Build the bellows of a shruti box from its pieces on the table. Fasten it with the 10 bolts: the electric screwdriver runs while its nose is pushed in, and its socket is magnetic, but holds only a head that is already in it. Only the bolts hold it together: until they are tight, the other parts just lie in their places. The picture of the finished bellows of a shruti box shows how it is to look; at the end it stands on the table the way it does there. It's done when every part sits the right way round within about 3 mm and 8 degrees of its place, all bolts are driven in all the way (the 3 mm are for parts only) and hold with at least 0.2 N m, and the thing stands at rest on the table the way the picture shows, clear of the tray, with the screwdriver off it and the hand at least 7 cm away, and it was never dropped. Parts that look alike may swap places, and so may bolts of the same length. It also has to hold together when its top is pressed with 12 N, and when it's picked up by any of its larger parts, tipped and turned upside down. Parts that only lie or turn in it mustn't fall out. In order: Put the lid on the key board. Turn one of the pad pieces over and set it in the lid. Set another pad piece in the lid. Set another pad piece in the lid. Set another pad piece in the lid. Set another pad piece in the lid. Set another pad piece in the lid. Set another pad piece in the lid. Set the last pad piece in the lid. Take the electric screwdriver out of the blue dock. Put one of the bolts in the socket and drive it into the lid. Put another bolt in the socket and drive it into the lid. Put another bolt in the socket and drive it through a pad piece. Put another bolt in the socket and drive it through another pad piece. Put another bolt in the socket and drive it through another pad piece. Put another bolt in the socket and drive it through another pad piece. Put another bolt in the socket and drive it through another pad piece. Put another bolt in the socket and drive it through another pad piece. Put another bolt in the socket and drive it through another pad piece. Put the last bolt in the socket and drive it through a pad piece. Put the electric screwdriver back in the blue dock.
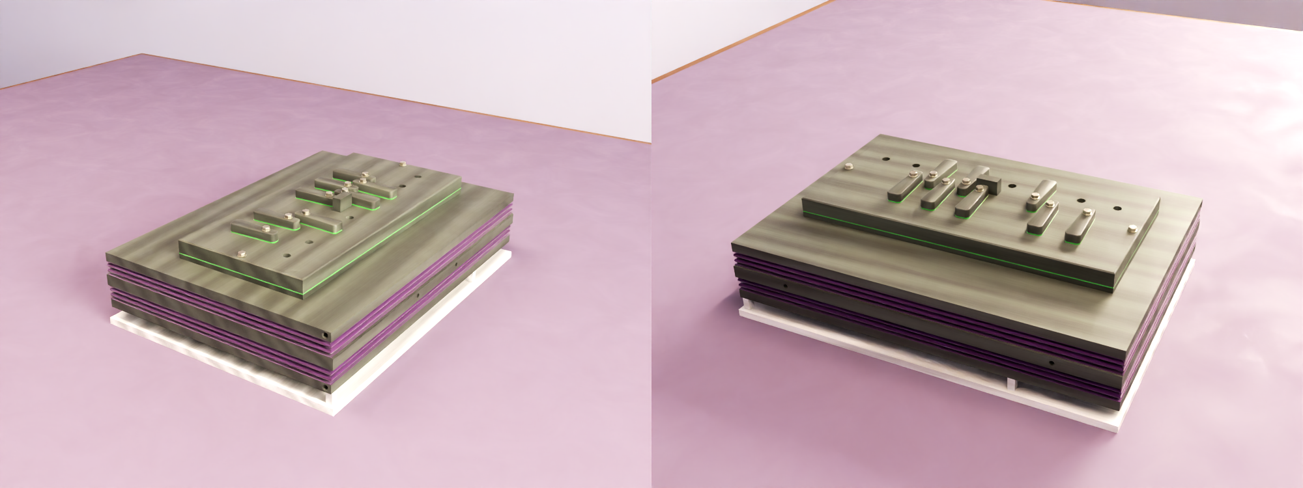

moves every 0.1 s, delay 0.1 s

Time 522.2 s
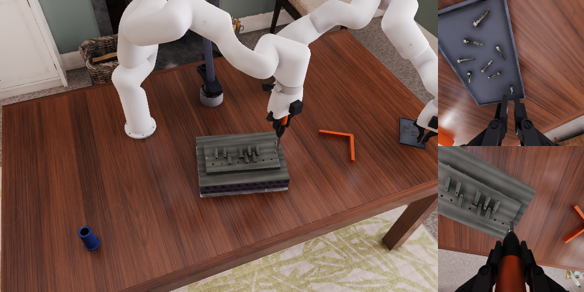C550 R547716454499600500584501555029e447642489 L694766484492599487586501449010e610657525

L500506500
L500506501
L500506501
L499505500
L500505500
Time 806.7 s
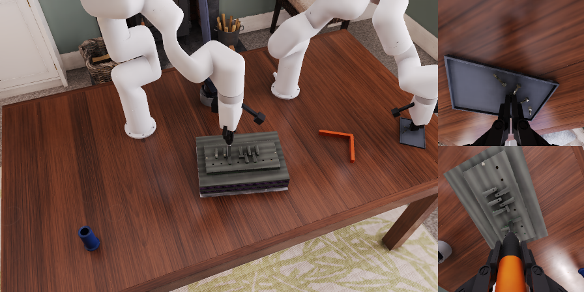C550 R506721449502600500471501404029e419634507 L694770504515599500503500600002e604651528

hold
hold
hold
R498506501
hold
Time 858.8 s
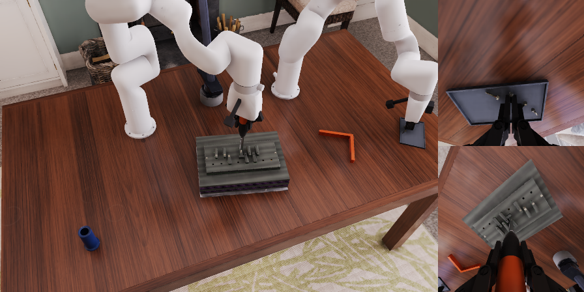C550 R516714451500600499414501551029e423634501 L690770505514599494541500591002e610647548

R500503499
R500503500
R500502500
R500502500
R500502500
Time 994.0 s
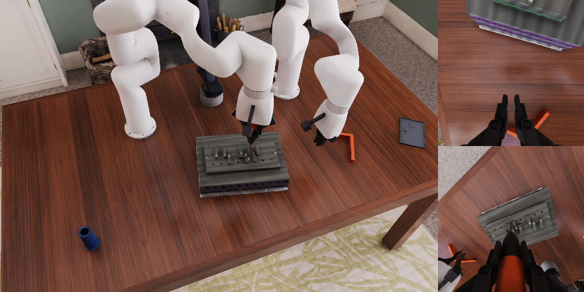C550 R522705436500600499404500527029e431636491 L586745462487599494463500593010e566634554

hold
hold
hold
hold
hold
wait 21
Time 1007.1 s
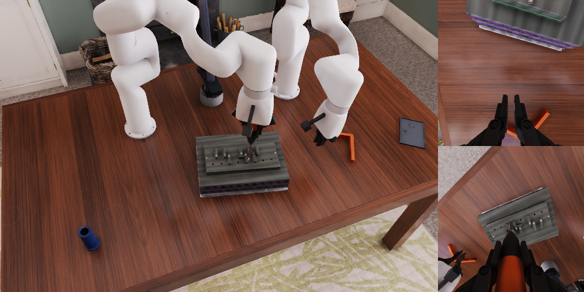C550 R522705436500600499404500527029e431636491 L586745462487599494463500593010e566634554

hold
hold
hold
hold
hold
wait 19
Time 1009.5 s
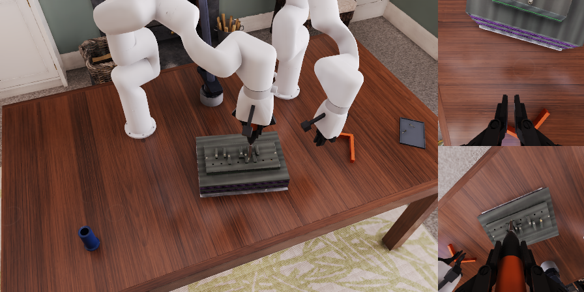C550 R522705436500600499404500527029e431636491 L586745462487599494463500593010e566634554

hold
hold
hold
hold
hold
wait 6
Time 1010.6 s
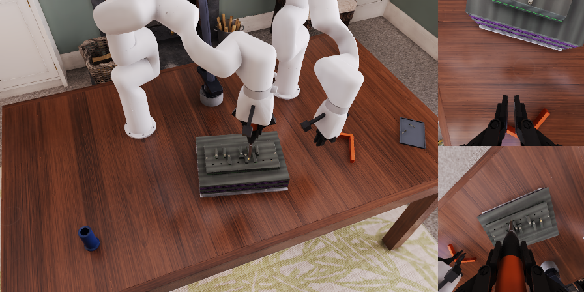C550 R522705436500600499404500527029e431636491 L586745462487599494463500593010e566634554

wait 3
R501501505500503500500 L502500501501499500500
R502504512500508500500 L504501502501496500500
R504508524500515500500 L509502505501490501500
R504512532500521500500 L515504508502484501500
R504515532500520500500 L523505509503477501500
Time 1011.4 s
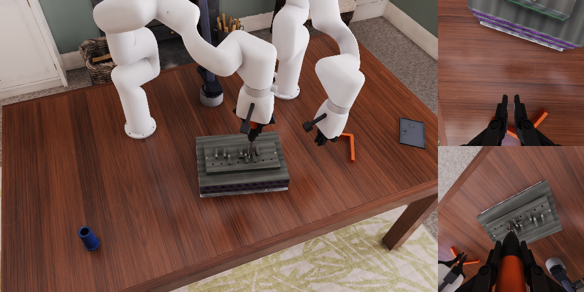C550 R523706439500600499406500535029e430635493 L587745462487599495460500591010e566634554

R502516525500515500500 L527506510503474502500
R501513513500509500500 L530506511503471502500
R501510508 L531506510503470502500
R501505502 L528505509504471502500
L529505510504471501500
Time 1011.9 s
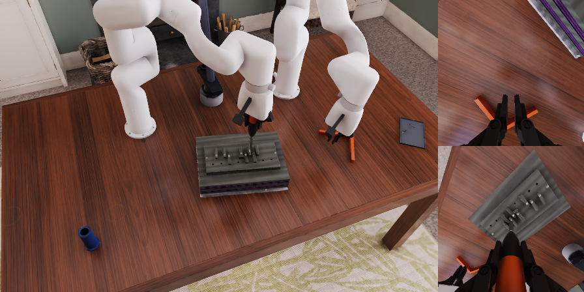C550 R524714452499600499419500558029e428635496 L601748468486599494421493561010e569634553

R500500500 L529504510503471501500
L529506511503471502500
L530506511503471502500
L529506510504471502500
L530505511504470502500
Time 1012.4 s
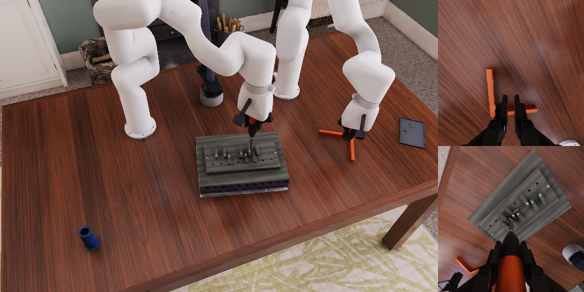C550 R524714452499600499419500558029e429635496 L616751473486599493402487513010e574634552

L527504511503472502500
L529504511503471501500
L528505510504471502500
L529506511504470502500
L531505513503471502500
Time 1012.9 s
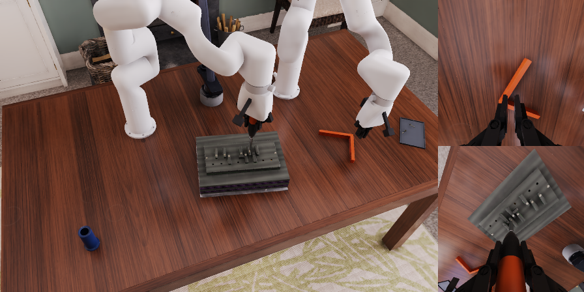C550 R524714452499600499419500558029e429635496 L631753479487599492410485460010e581635551

L529505512503472502500e518503502
L529505511503471502500
L527505510503470502500
L527505509503471502500
L529506511504471502500
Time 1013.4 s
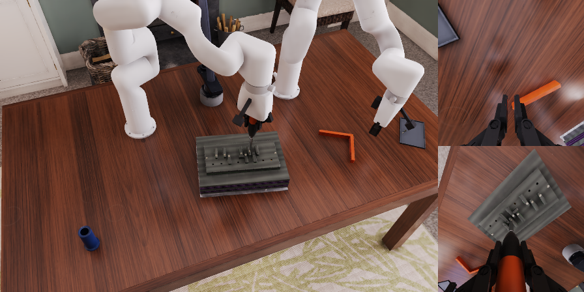C550 R524714452499600499419500558029e428635496 L646756485487599491443485419010e590637551

L529506511504471503500
L529505511503470503500
L529505511503471502500
L528506510503472502500
L528506510504472502500
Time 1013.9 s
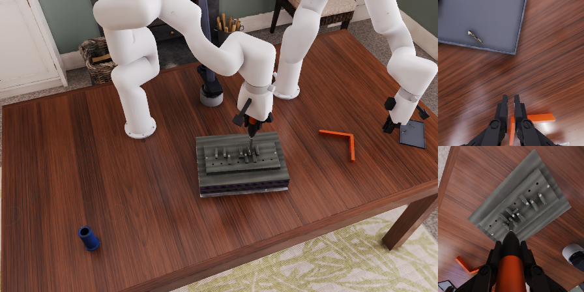C550 R524714452499600499419500558029e428635496 L661759491487599490494489401010e599640550

L528506511504471502500
L529505508503471502500
L529506509503472503500
L526507508503474503500
L520507506502480501500
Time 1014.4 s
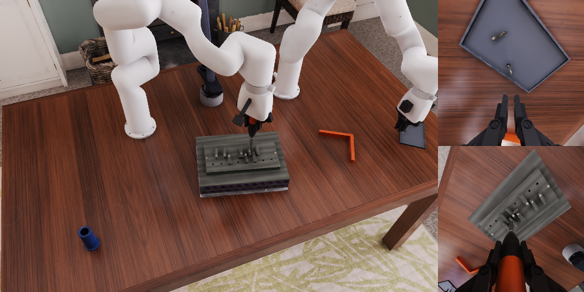C550 R524714452499600499419500558029e428635496 L676762496488599490544496410010e607645549

L514508504502486501500
L507508502501492501500
L503505501
L501502501500499499500
hold
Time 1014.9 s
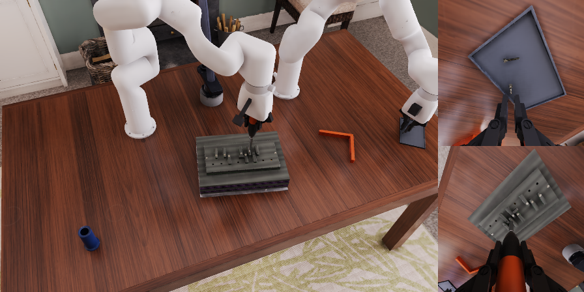C550 R524714452499600499419500558029e429635496 L682766499488599490564500423010e612648547

hold
hold
hold
hold
hold
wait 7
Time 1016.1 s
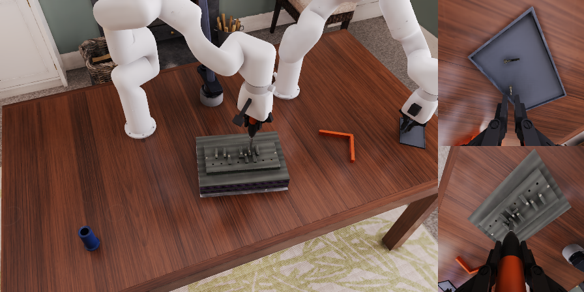C550 R524714452499600499419500558029e429635496 L682766499488599490564500423010e611648547

hold
hold
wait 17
L501501500
L501502499500500501500
L501504499
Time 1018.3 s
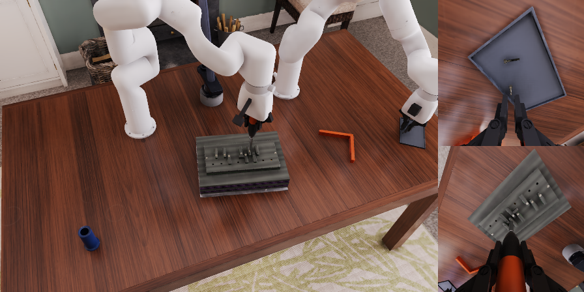C550 R524714452499600499419500558029e429635496 L682766499488599490564500423010e611648547

L501505500
L501505500
L501504499
L501503497
L502502497
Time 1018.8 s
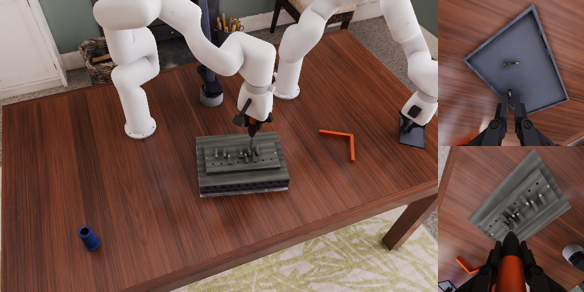C550 R524714452499600499419500558029e429635496 L683768498488599490564500423010e613649546

L503501497
L504501497
L503502496
L502502497
L501502497
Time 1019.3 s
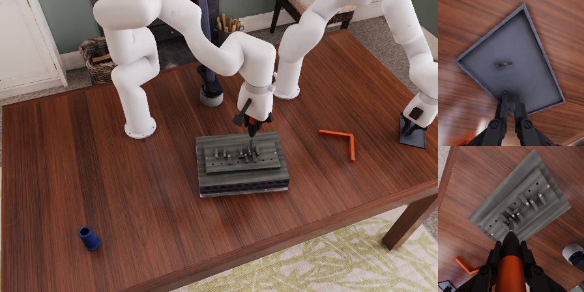C550 R524714452499600499419500558029e429635496 L684769497488599490564500423010e615651545

L500503499
L500504499
L500500500
hold
hold
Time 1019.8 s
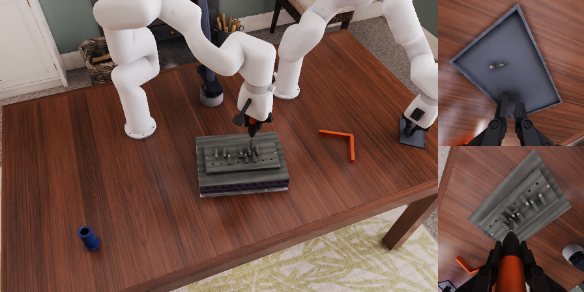C550 R524714452499600499419500558029e429635496 L685769496488599490564500423010e615651545

hold
hold
L500500500500500500490
hold
hold
hold
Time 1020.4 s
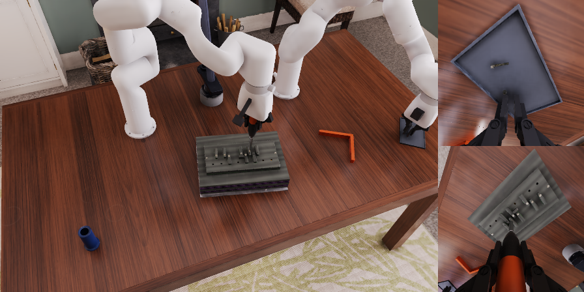C550 R524714452499600499419500558029e429635496 L685769496488599490564500423010e615651545

hold
hold
hold
hold
hold
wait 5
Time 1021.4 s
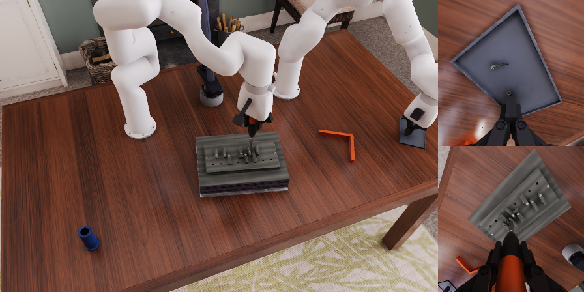C550 R524714452499600499419500558029e429635496 L685769496488599490564500423000e615651545

hold
hold
hold
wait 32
L500500500500500500514
L500500500500500500510
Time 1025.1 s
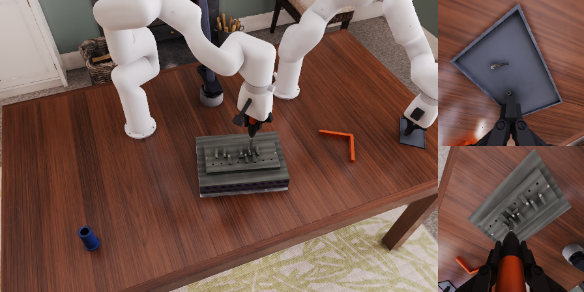C550 R524714452499600499419500558029e429635496 L685769496488599490564500423000e615651545

hold
hold
hold
L500499500
L500496500
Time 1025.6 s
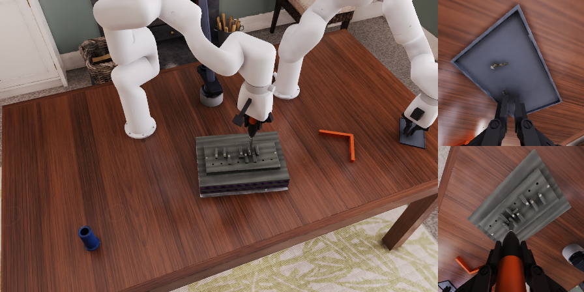C550 R524714452499600499419500558029e429635496 L685769496488599490564500423010e615651545

L500491500
L500488500
L500491500
hold
hold
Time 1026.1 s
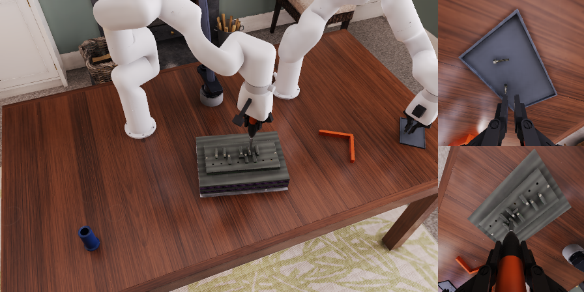C550 R524714452499600499419500558029e429635496 L685765496488599490564500423010e613650546

hold
Le495499491
hold
hold
L501500502
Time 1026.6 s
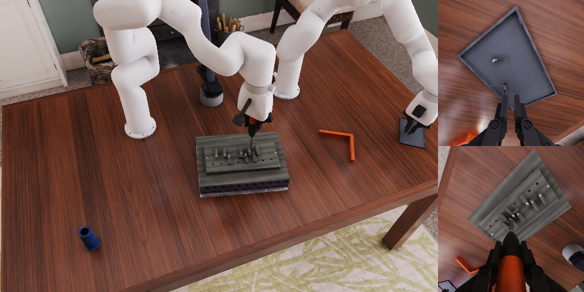C550 R524714452499600499419500558029e429635496 L685765495487599490564500423010e612649543

hold
hold
hold
hold
hold
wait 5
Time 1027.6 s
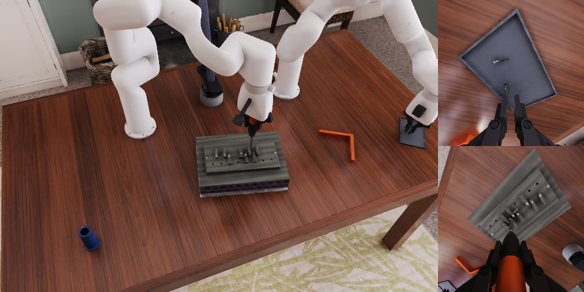C550 R524714452499600499419500558029e429635496 L685765496488599490564500423010e612649543

hold
hold
hold
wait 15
L500499500
L500498500
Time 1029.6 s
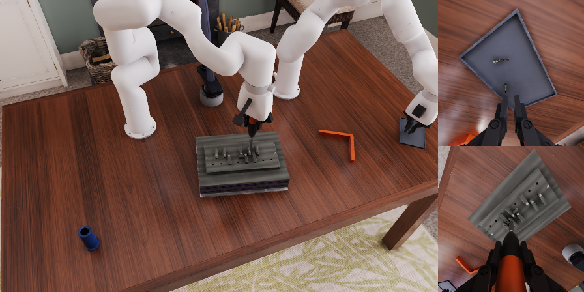C550 R524714452499600499419500558029e429635496 L685765496488599490564500423010e612649543

L499498502
L497501504
L497503505
L497504505
L499503503
